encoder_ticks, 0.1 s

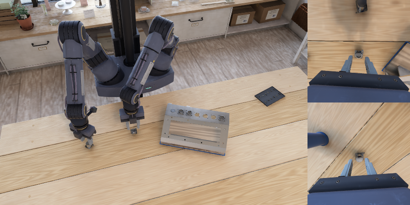R joints -9 36 -31 101 -3 41 29, 459 -319 55, 0 -1 -100, 67 74 -1, 38. L joints -39 56 -3 85 -17 52 45, 445 -87 66, 1 0 -100, 8 100 0, 38. Torso joints 455. Base. Camera 1206 -183 1092, -64 17 -75, 26 96 -1
1942,2459,1693,3197,2010,2517,2373,38,1607,2690,2014,3016,1851,2637,2555,38,455,0,0,2048

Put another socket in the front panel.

1942,2459,1693,3196,2010,2517,2373,38,1607,2695,2014,3016,1850,2632,2556,38,455,0,0,2048
